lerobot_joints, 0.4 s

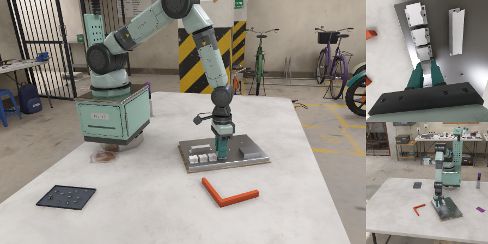R joints 9 54 3 107 -6 19 -27, 458 -83 805, 0 0 -100, -44 90 0, 23. Camera 550 -932 1271, -25 89 -37, 97 26 -2
{"j1.pos": 8.8, "j2.pos": 54.4, "j3.pos": 2.7, "j4.pos": 106.6, "j5.pos": -6.1, "j6.pos": 18.9, "j7.pos": -27.3, "grip.pos": 24}

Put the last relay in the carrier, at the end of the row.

{"j1.pos": 8.9, "j2.pos": 55.1, "j3.pos": 2.7, "j4.pos": 106.1, "j5.pos": -6.2, "j6.pos": 18.6, "j7.pos": -27.3, "grip.pos": 20}
